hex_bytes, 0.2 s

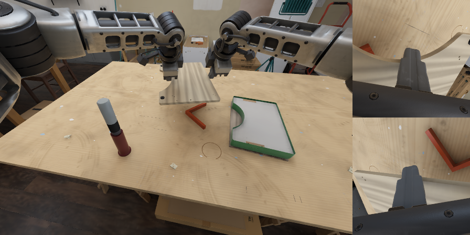R 144 242 527, -5 85 52, 8 52 -85, 0. L -29 244 509, -6 85 52, -11 -53 84, 0. Base. Head 4 42. Camera 438, 0 67 74, 100 0 0

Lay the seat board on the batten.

80C8047FE800800800FFF7F38017FD81980882CFFF80080078D800800
